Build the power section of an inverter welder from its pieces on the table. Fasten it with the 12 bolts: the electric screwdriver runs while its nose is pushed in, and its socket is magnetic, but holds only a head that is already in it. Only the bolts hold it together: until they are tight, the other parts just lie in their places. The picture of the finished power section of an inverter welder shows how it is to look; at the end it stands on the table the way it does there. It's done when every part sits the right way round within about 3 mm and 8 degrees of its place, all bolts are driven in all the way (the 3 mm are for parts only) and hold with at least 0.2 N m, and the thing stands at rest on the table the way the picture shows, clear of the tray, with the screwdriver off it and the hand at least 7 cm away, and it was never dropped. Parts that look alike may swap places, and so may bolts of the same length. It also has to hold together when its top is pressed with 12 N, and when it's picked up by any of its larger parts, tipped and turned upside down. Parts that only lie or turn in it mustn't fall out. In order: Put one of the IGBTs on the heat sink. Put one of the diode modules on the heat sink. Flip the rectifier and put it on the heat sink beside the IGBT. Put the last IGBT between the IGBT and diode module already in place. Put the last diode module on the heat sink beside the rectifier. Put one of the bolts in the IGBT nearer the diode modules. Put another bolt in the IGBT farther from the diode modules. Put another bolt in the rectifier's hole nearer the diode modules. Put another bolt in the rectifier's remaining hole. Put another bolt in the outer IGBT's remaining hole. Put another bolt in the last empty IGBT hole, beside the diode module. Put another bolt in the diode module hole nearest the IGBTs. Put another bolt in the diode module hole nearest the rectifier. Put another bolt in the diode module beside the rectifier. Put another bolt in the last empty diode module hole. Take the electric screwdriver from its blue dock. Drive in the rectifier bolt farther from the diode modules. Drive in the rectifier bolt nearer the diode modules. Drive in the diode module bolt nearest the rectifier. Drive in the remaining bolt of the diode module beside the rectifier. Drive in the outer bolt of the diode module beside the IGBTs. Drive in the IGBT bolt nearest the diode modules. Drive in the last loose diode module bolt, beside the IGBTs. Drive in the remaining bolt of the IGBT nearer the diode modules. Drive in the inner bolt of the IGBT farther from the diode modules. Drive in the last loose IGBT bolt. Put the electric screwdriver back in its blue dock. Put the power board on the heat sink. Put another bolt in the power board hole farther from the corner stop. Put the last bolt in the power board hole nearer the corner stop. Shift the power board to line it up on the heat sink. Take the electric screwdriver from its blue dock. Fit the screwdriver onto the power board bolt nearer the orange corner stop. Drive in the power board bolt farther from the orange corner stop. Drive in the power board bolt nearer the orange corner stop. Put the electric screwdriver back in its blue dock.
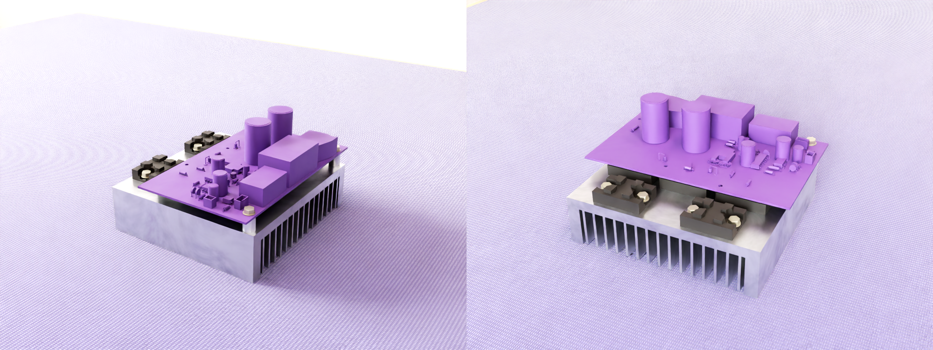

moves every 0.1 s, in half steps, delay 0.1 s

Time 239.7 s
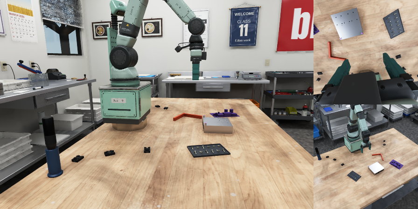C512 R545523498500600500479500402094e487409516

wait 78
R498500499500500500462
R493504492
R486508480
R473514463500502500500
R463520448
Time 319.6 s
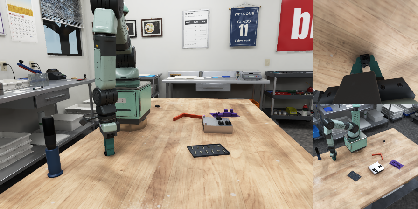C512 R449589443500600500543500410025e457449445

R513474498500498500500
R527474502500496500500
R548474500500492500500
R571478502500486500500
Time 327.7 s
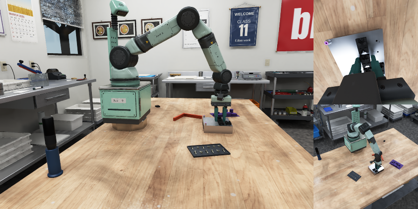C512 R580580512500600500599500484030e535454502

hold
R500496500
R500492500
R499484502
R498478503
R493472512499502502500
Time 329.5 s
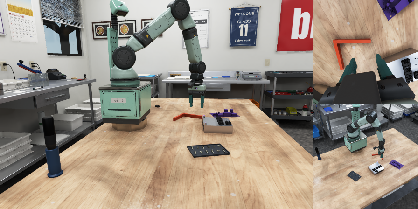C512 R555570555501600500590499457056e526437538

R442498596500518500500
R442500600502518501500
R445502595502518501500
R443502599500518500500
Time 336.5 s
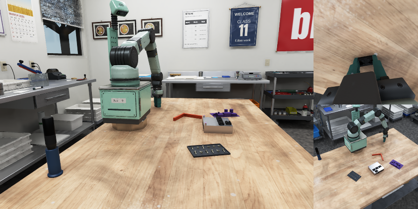C512 R498590645500600500548500412038e482461606

R502478497
R510474487500502500500
R520474473500504500500
R534476453500508500500
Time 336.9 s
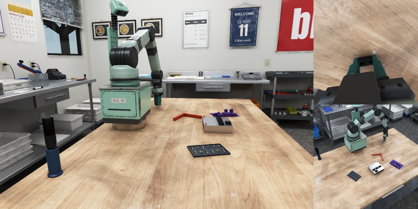C512 R499586644500600500548500412038e482458604

R550478434500510500500
R560482419499512502500
R564484410497512501500
R562486409498514499500
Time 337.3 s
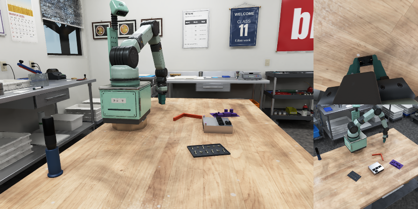C512 R508581632500600500542501409038e490451597

R564488405500514500500
R565488408500514500500
R564486410500514500500
R563488412500514500500
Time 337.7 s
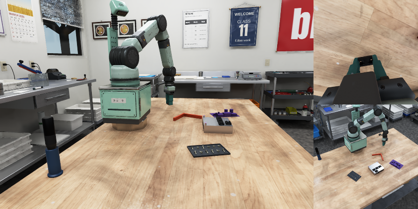C512 R521579613500600500533500406038e501445587

R565488411500514500500
R566492409498514499500
R568494410498514499500
R571494409500514500500
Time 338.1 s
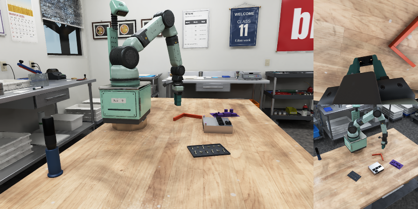C512 R534576595500600500524500403038e511442575

R569492413500514500500
R568492410500514500500
R567494407500514500500
R566494406500514500500
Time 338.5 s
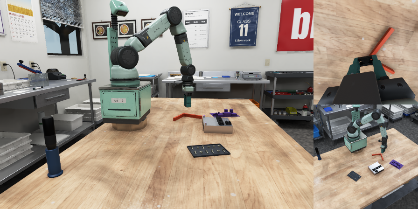C512 R548575577500600500514500401038e521441561

R565492408498514499500
R564492410498512499500
R567494407500514500500
R569496408500514500500
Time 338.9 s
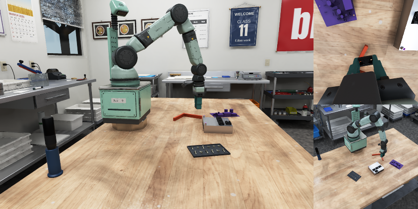C512 R562574558500600500505500400038e527442548

R569496408500514500500
R568496410500514500500
R567496412500514500500
R562500416498512499500
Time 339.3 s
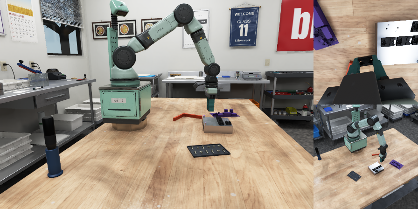C512 R576573539499600500494500400038e533445534

R557504417498512499500
R546508432501510498500
R535512451501508498500
R520514473
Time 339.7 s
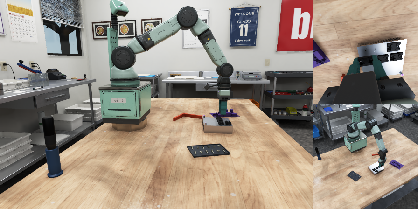C512 R588573523500600500486500401038e537451524

R511514488
hold
hold
hold
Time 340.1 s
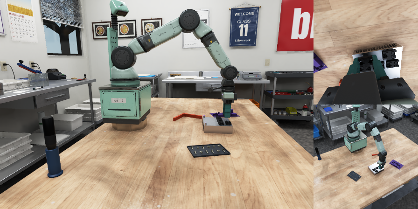C512 R591576519500600500484500401038e539454522

R500500500
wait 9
R500502500
R499508502
R499512502
R497512501
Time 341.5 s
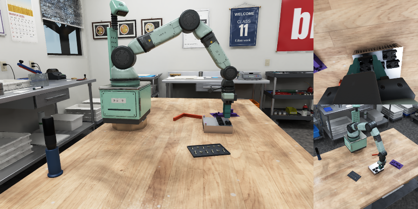C512 R591576519500600500484500401038e539454522

R498512499
R498512499
R500510500
R500506500
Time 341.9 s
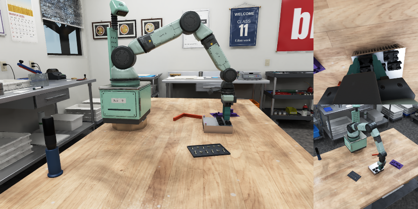C512 R590579519500600500484500401038e540456522

R500506500
R500506500
R500506500
R500506500
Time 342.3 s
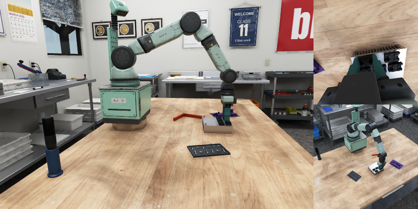C512 R590580519500600500484500401038e540457522

R499508502
R500500500
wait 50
R500500500500500500514
R500500500499502502505
hold
R499500502500500500500
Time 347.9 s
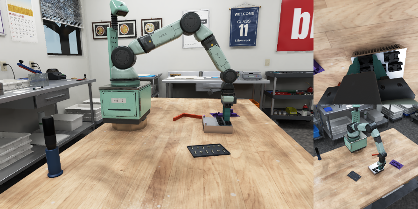C512 R590580519500600500484500401046e540457522

hold
R500494500
R500488500
R498480499
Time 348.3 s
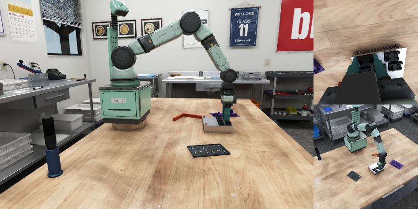C512 R590579520500600500484500401043e540457523

R496476495500502500500
R493474484500506500500
R485474470500512500500
R477476452500522500500
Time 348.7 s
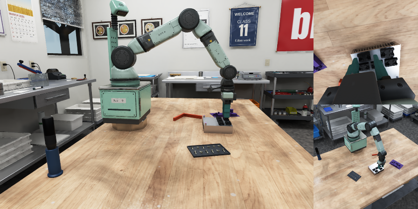C512 R590575518500600500482500402043e538453522

R472482437500530500469
R464488419500536500500
R456492412502538501500
R453498406502542501500
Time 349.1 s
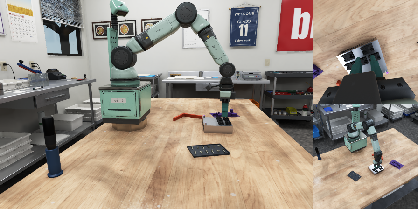C512 R583571504500600500461500408020e535448516

R452500403500542500500
R456502405500542500500
R456502405499542502500
R454502404499542502500
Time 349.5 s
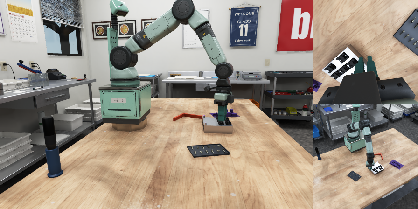C512 R575571487500600501438501421012e531446505

R453502406500542500500
R451502409500542500500
R450504406500542500500
R452508407500542500500
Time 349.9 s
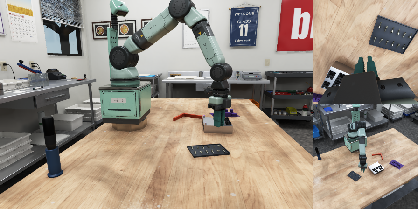C512 R564572465500600501416500446012e528446495

R453510406500542500500
R456512412500538500500
R458514416498536499500
R467518433500530500500
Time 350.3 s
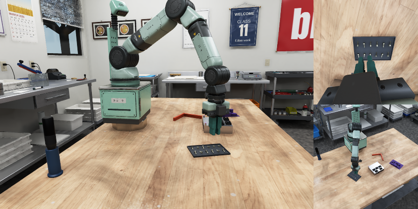C512 R556573448500600501405500469012e524448484

R474518448500522500500
R485516470499512502500
R493512484497506501500
hold
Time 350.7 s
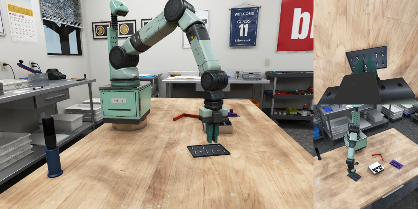C512 R550577437500600501401500486012e523452477

R499502497500502500500
R500500500
hold
hold
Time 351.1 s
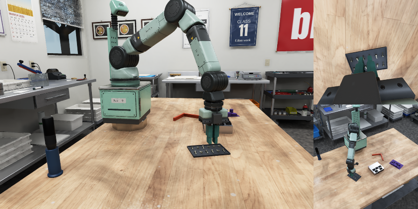C512 R550578436500600500401500487012e523453477

hold
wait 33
R500502500500500500503
R501506505
R503512511
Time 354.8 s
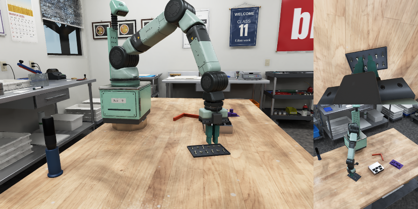C512 R550578437500600500401500487015e523453477

R505520519
R505526524500502500500
R506528526500504500500
R506528526
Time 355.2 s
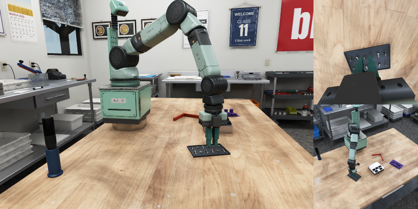C512 R551582441500600500401500488015e525455478

R506526522
R504520514
R501514505
R501508503
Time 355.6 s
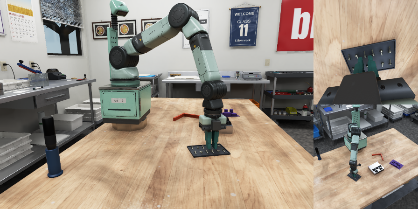C512 R552587444500600500401500489015e527458479

hold
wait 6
R500502500
R500504500
R500506500
